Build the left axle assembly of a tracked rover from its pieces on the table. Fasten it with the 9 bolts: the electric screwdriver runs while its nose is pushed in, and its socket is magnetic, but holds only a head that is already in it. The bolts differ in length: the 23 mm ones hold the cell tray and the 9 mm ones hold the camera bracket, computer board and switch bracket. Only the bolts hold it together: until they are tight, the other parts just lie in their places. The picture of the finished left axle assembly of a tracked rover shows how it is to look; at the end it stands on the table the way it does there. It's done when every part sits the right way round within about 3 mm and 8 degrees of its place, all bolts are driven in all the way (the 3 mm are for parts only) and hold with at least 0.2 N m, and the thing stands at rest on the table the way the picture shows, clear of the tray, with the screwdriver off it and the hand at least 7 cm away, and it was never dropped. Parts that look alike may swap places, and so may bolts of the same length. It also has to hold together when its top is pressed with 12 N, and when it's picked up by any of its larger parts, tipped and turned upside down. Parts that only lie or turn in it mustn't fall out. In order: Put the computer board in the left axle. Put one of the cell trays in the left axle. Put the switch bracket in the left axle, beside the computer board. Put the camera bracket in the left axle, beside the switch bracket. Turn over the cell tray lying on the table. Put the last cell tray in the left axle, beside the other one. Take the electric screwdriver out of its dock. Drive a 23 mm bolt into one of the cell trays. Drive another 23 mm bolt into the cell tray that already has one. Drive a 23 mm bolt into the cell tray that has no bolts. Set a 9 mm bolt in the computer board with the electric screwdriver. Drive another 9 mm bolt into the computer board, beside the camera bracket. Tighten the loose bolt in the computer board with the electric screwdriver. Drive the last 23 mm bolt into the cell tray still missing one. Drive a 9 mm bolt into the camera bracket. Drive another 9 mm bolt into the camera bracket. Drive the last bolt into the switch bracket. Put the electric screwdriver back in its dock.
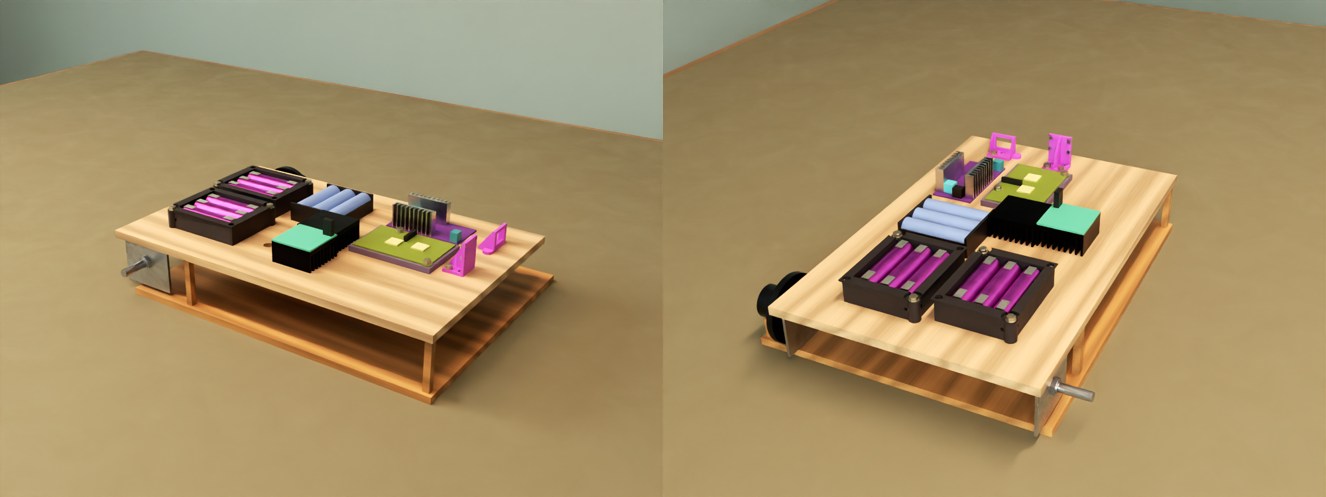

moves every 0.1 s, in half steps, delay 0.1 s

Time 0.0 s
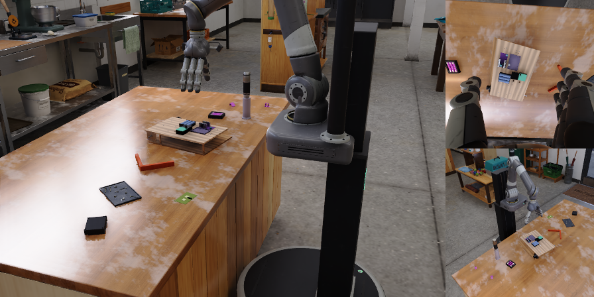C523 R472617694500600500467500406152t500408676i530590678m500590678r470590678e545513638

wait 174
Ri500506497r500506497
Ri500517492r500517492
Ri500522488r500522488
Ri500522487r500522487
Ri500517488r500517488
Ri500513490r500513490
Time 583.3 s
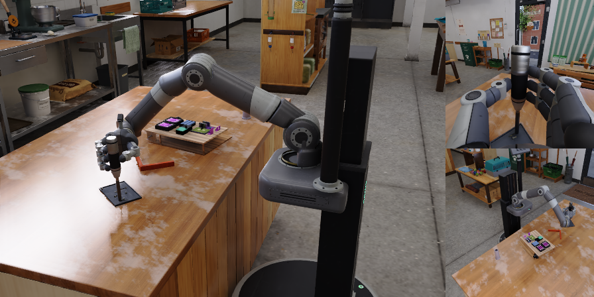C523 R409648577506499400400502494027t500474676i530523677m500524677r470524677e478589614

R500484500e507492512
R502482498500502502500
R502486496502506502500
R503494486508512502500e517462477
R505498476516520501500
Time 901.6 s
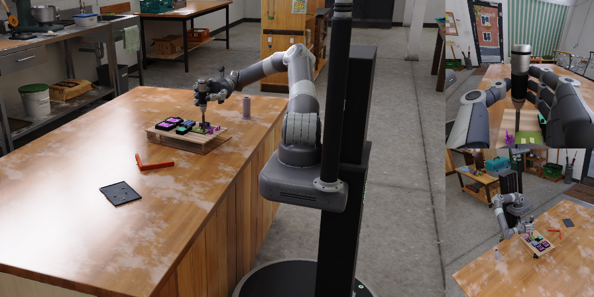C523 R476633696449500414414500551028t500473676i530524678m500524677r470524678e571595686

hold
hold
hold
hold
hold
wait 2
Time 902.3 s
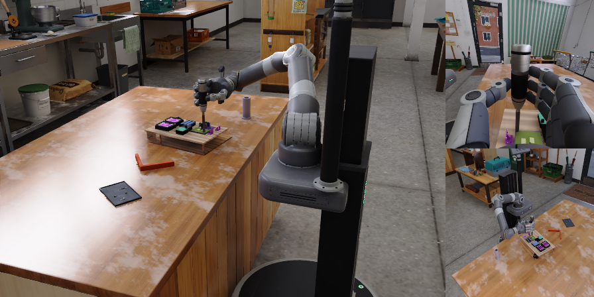C523 R476633696449500414414500551028t500473676i530524678m500524677r470524678e571595686

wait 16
Ri500486496
hold
hold
Ri500485495
hold
hold
hold
hold
hold
hold
Rr500485495
hold
hold
hold
hold
R502498500
R502496500
R502494500
R500496500
R500502500
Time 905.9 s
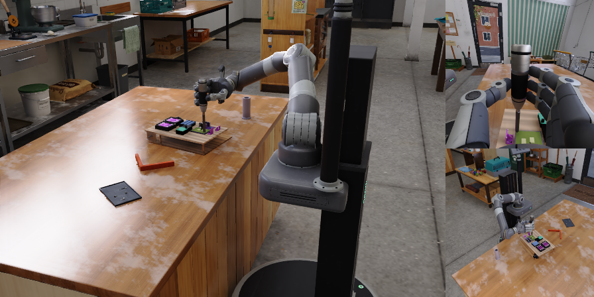C523 R477633696449500414414500551028t500473676i530524678m500524677r470524678e572594686

R500504500
R500502500
hold
hold
hold
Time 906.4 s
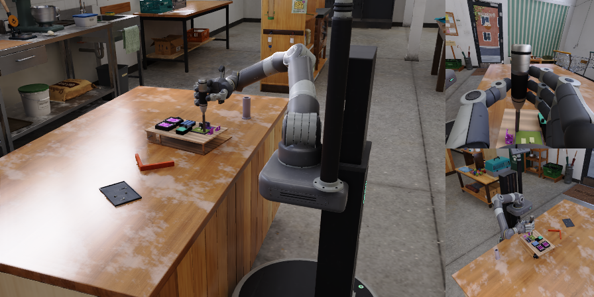C523 R477633696449500414414500551028t500473676i530524678m500524677r470524678e572595686

hold
hold
R500500500
hold
hold
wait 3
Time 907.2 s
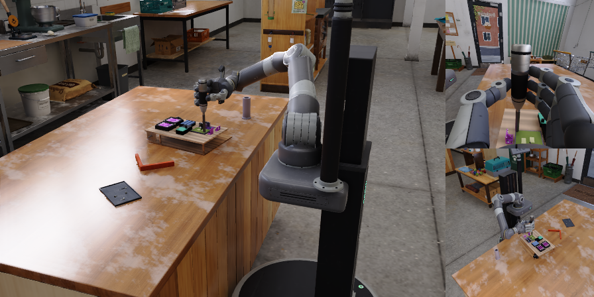C523 R477633696449500414414500551028t500473676i530524678m500524677r470524678e572595686

hold
hold
hold
hold
hold
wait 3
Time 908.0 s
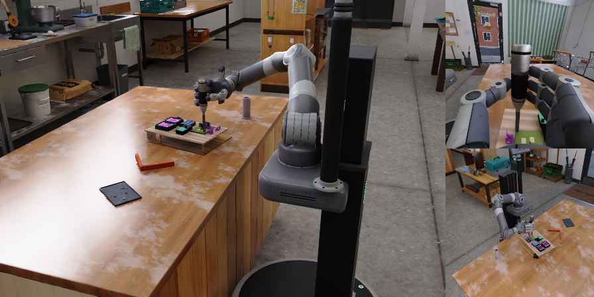C523 R477633696449500414414500551028t500473676i530524678m500524677r470524678e572595686

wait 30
R500498500
R500496500
R500494500
hold
R500498498
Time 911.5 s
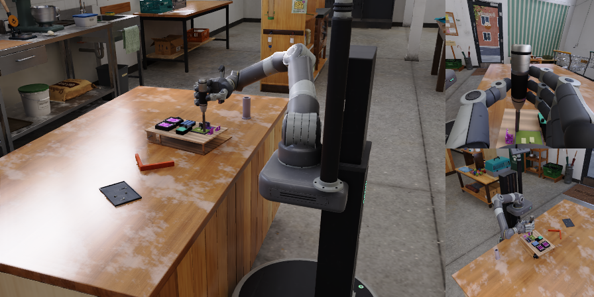C523 R477633696449500414414500551028t500473676i530524678m500524677r470524678e572595686

R500502500
R500504500
hold
hold
hold
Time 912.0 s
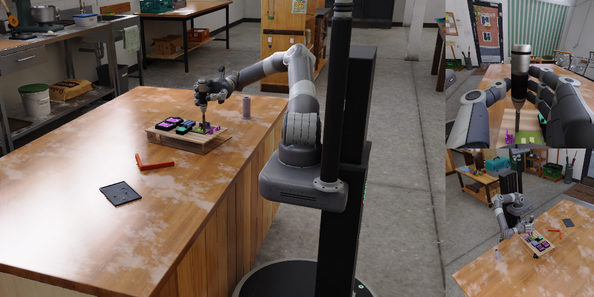C523 R477633696449500414414500551028t500473676i530524678m500524677r470524678e572595686

hold
hold
hold
hold
hold
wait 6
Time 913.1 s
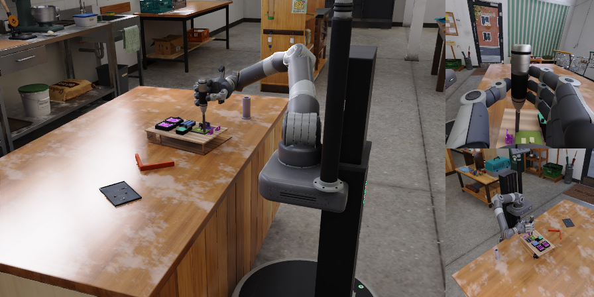C523 R477633696449500414414500551028t500473676i530524678m500524677r470524678e572595686

hold
hold
hold
hold
hold
hold
Rm500486495
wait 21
R500500500
R500496498
R500494498
R498494498
hold
R500500500
R500502500
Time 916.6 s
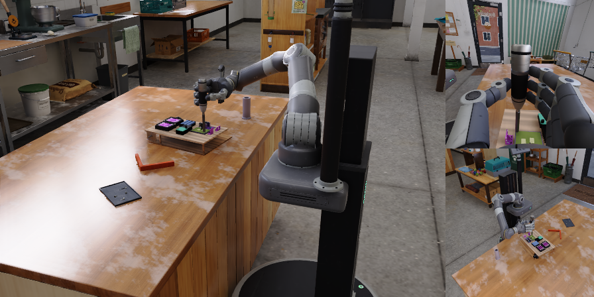C523 R476633696449500414414500551028t500473676i530524678m500524677r470524678e572594686

hold
hold
hold
hold
hold
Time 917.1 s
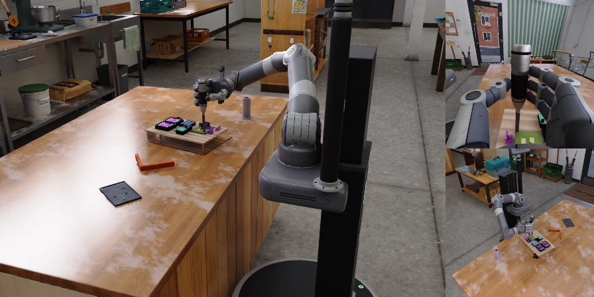C523 R476633696449500414414500551028t500473676i530524678m500524677r470524678e571595686

hold
R500500498
hold
R500500500
hold
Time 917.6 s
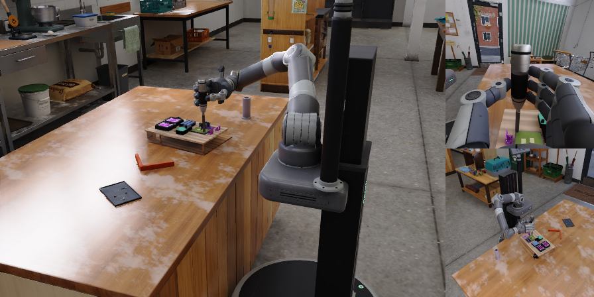C523 R476633695449500414414500551028t500473676i530524678m500524677r470524678e571594686

hold
hold
hold
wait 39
R502496500
R502494502
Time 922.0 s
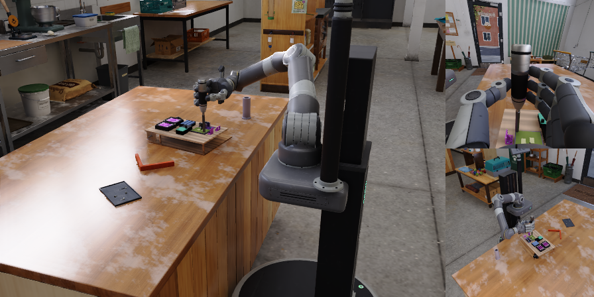C523 R476633696449500414414500551028t500473676i530524678m500524677r470524678e571595686

hold
R500498500
R500502500
R500504500
hold
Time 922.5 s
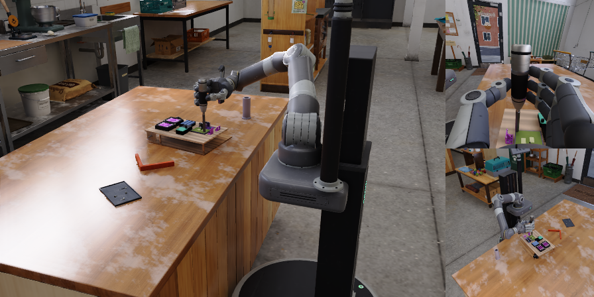C523 R477633696449500414414500551028t500473676i530524678m500524677r470524678e572595686

hold
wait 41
R500498498
R500494496
hold
R498496500
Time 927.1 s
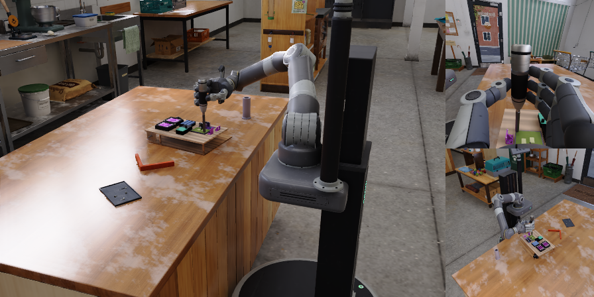C523 R477633696449500414414500551028t500473676i530524678m500524677r470524678e572594686

R498500500
R500502500
hold
R500500500
hold
hold
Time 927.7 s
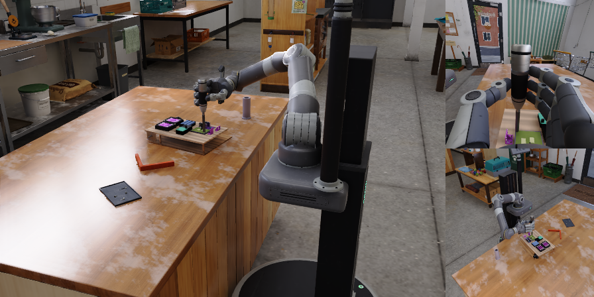C523 R476633696449500414414500551028t500473676i530524678m500524677r470524678e571595686

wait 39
R502496500
R502494502
hold
R500498500
R500502498
R500504500
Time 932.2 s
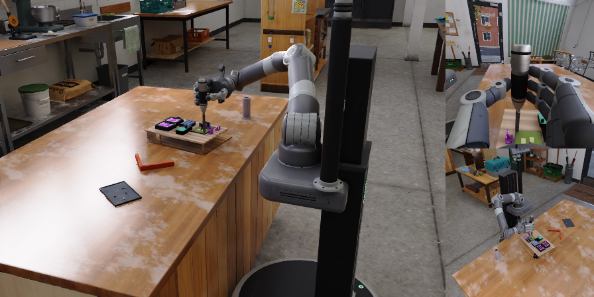C523 R477633696449500414414500551028t500473676i530524678m500524677r470524678e572595686

R500502500
hold
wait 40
R498498500
R498496498
hold
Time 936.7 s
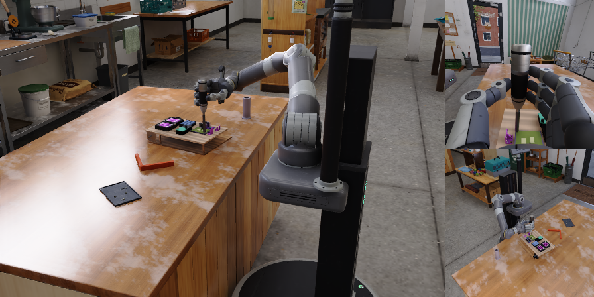C523 R476633696449500414414500551028t500473676i530524678m500524677r470524678e571595686

hold
R500498500
R500502500
hold
hold
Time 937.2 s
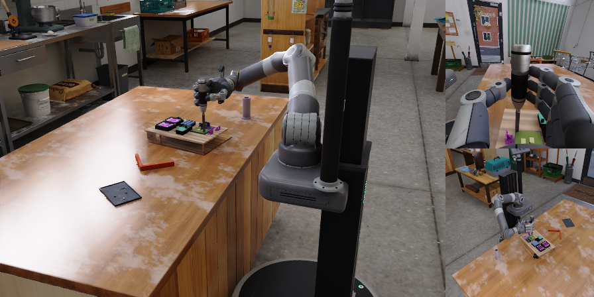C523 R476633696449500414414500551028t500473676i530524678m500524677r470524678e571595686

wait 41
R500498500
R500496502
hold
R500496500
R500498498
R502502498
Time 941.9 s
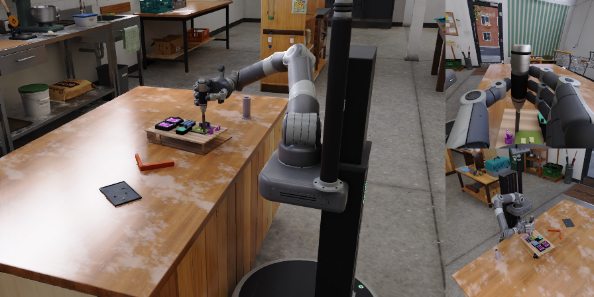C523 R476633696449500414414500551028t500473676i530524678m500524677r470524678e571595686

hold
hold
hold
hold
hold
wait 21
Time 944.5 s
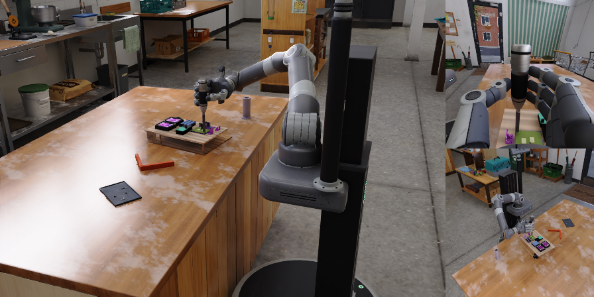C523 R477633696449500414414500551028t500473676i530524678m500524677r470524678e572595686

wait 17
R498498500
R498496500
R498494500
hold
R500500498
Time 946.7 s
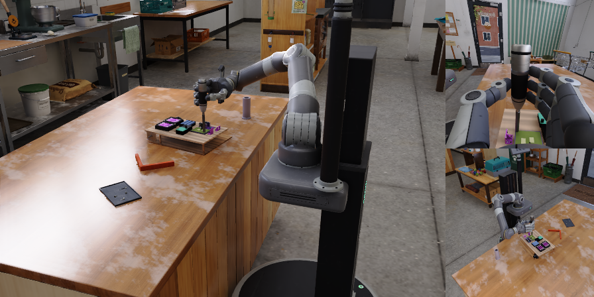C523 R476633696449500414414500551028t500473676i530524678m500524677r470524678e571595686

R500504498
hold
hold
hold
hold
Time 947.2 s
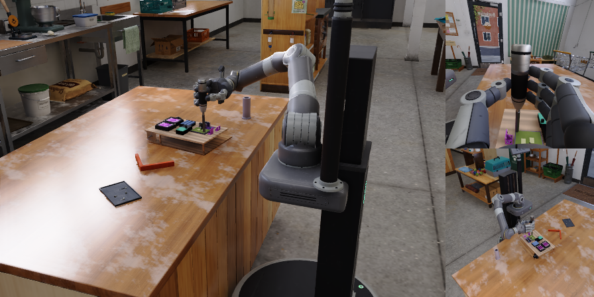C523 R476633696449500414414500551028t500473676i530524678m500524677r470524678e571595686

hold
hold
hold
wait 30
R500496502
R500494504
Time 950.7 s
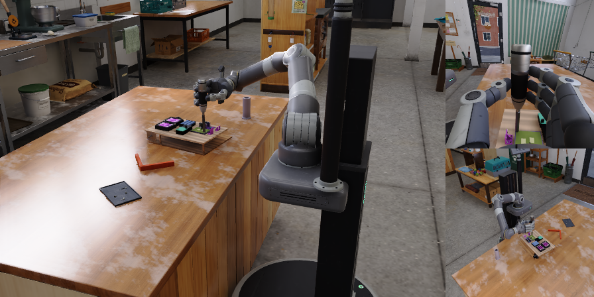C523 R476633696449500414414500551028t500473676i530524678m500524677r470524678e571595686

hold
R500498500
R500502500
R500502500
hold
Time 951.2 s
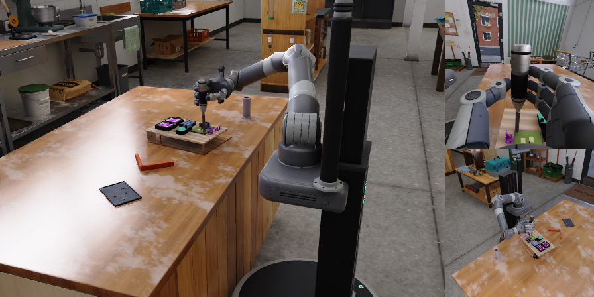C523 R476633696449500414414500551028t500473676i530524678m500524677r470524678e571595686

R500500498
hold
R500500500
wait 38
R500498498
R500496496
hold
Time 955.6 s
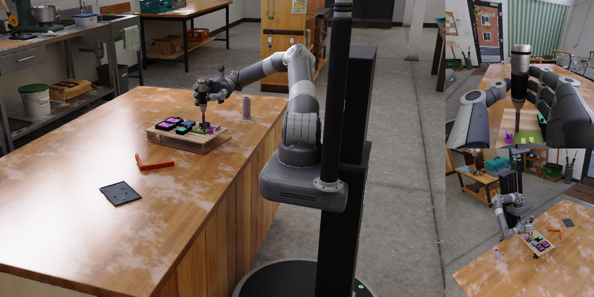C523 R476633696449500414414500551028t500473676i530524678m500524677r470524678e571595686

hold
R500500500
R500502500
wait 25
Rr500484494
hold
hold
hold
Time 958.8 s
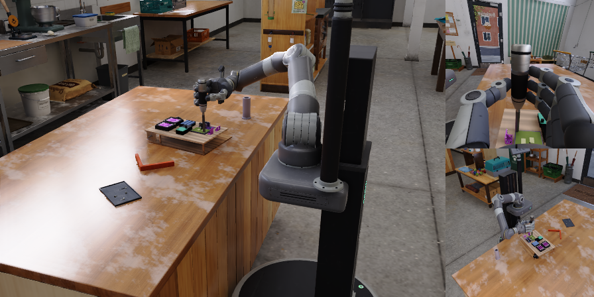C523 R476633696449500414414500551028t500473676i530524678m500524677r470524678e571595686

Rm500487496r500485495
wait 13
R502498500
R502496502
R500494502
hold
R500498498
R500504500
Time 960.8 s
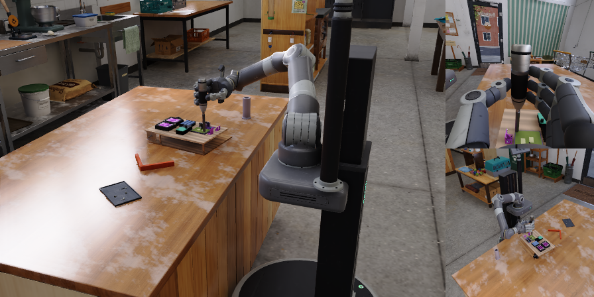C523 R476633696449500414414500551028t500473676i530524678m500524677r470524678e571595686

hold
hold
hold
hold
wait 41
R500500500
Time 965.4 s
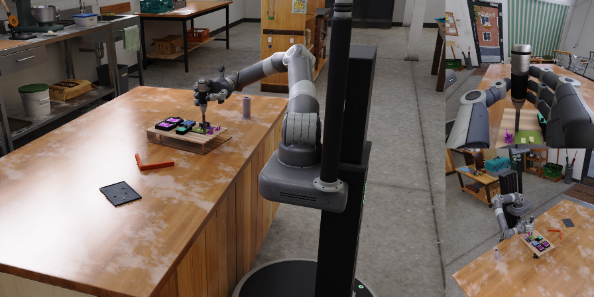C523 R476633696449500414414500551028t500473676i530524678m500524677r470524678e571595686

hold
hold
hold
hold
hold
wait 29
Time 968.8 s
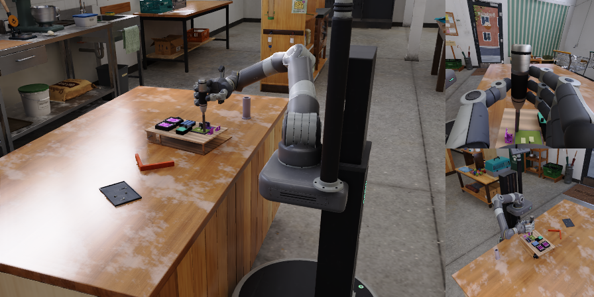C523 R476634696449500414414500551028t500473676i530524678m500524677r470524678e571595686

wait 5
R500502500
R500504500
R500506500
R500506500
R500508500
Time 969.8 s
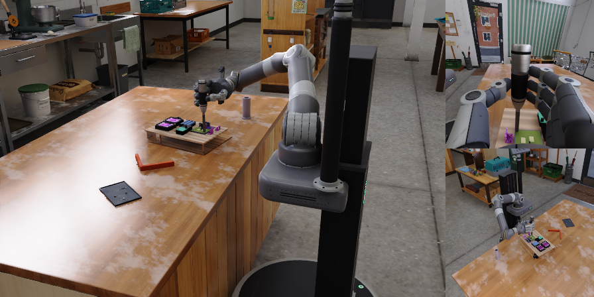C523 R476634696449500414414500551028t500473676i530524678m500524677r470524678e571595686

hold
hold
hold
R500506500
hold
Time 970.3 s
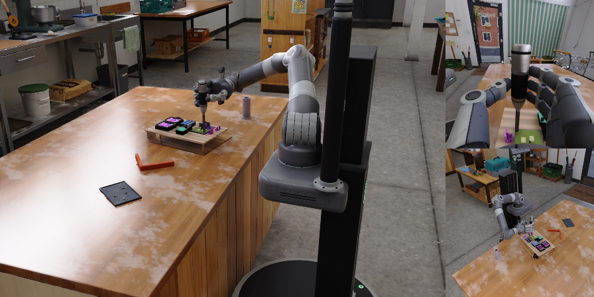C523 R476634696449500414414500551028t500473676i530524678m500524677r470524678e571596686

hold
R502506500
hold
hold
R500504498
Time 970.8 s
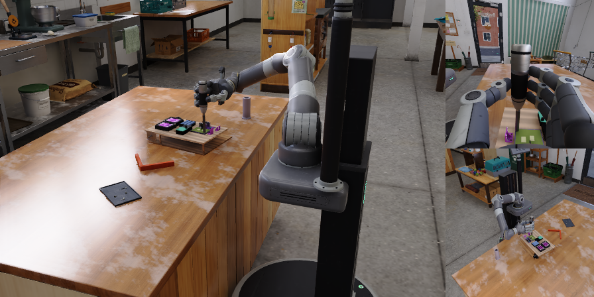C523 R477635696449500414414500551028t500473676i530524678m500524677r470524678e571596686

R498504498
hold
hold
R500506502
hold
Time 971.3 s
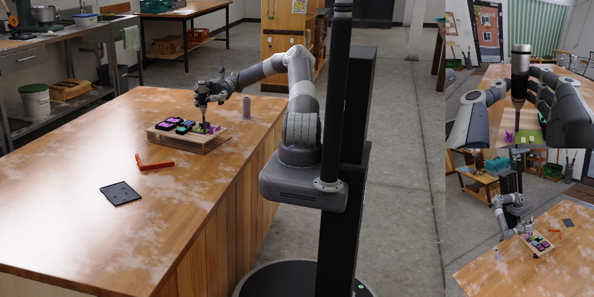C523 R476635696449500414414500551028t500473676i530524678m500524677r470524678e571596686

hold
hold
hold
R500506500
hold
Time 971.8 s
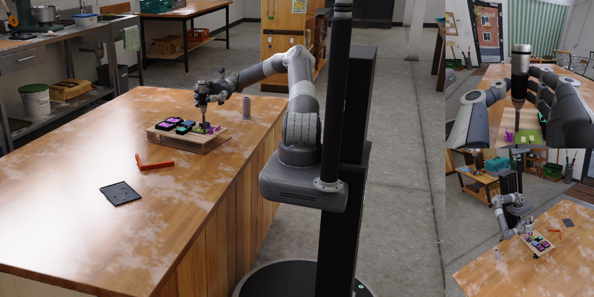C523 R476635696449500414414500551028t500473676i530524678m500524677r470524678e571596687

hold
hold
R502504500
hold
R500506500m500486495
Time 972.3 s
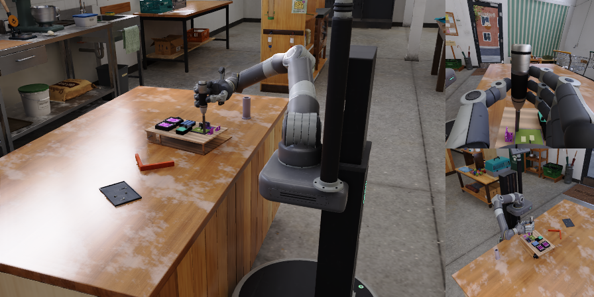C523 R477635696449500414414500551028t500473676i530524678m500524677r470524678e571596687

hold
hold
hold
Rt500525490i500483494
hold
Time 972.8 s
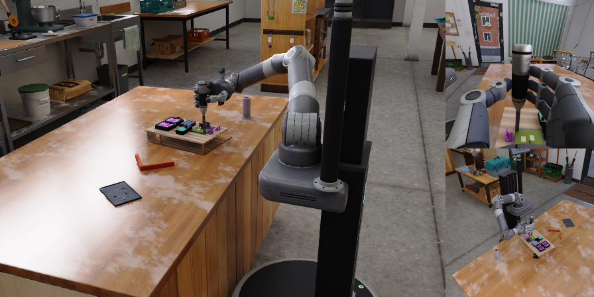C523 R477635696450500414414500550027t500474675i530525679m500525677r470525678e571597687

hold
hold
hold
hold
hold
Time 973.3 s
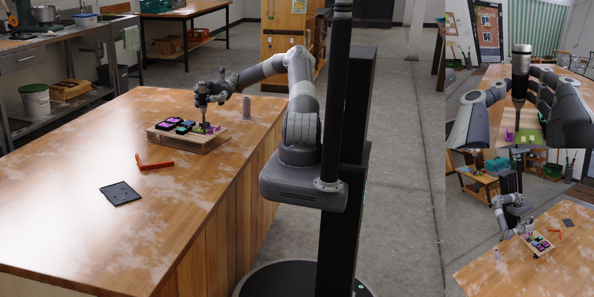C523 R477635696449500414414500551027t500474675i530525678m500525677r470525678e571596687

hold
hold
hold
hold
Rt500525490
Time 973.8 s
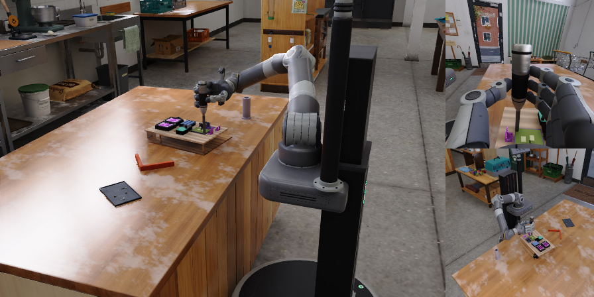C523 R477635696449500414414500551027t500474675i530525678m500525677r470525678e571596687

R500500500
R500494500
R500488500
R498482500
R498476500
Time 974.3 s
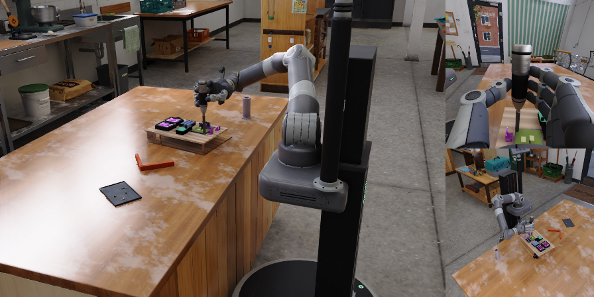C523 R477634696449500414414500551028t500474675i530524678m500525677r470525678e571596686

R500480500
R502488500
hold
R500498498
hold
hold
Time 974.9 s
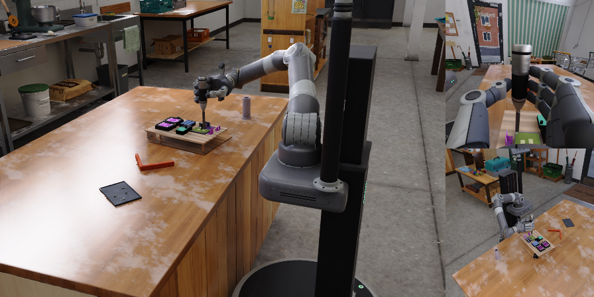C523 R476630696449500414414500551027t500474675i530524678m500525677r470525678e572594685

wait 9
Rr500484494
hold
hold
hold
hold
hold
hold
hold
hold
Rt500525491
hold
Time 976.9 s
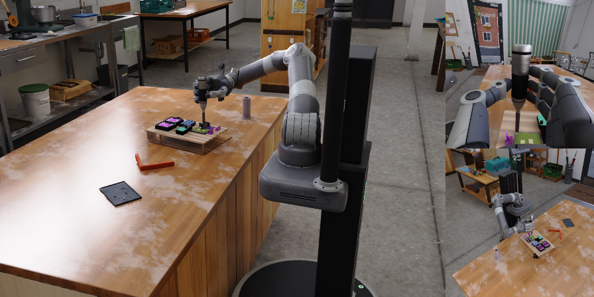C523 R476631696449500414414500551028t500474675i530524678m500525677r470524678e572594685

hold
Rt500526490
Rr500485495
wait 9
R500496500
R500492500
R500482500500502500500
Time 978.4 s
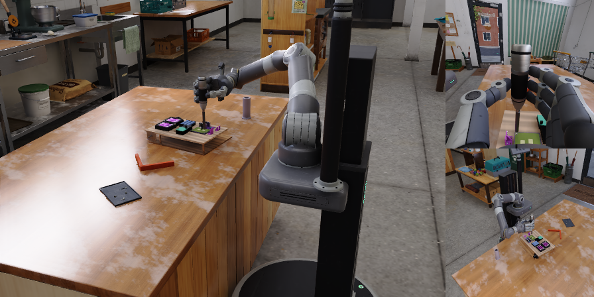C523 R476630696449500414414500551028t500473676i530524678m500524677r470524677e572594685

R498468502
R495468514500510500500
R492484532498520500500
R490498549498528500500
R489508553500534500500
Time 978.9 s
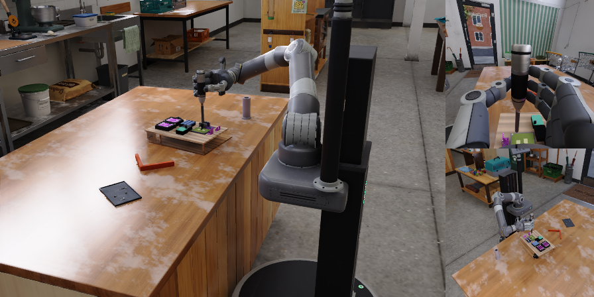C523 R475625702441500420420501559028t500473676i530524678m500524677r470524677e572590683

R488514543500530500500
R493520528500522500500
R497522516500512500500
R500518506
R500510500
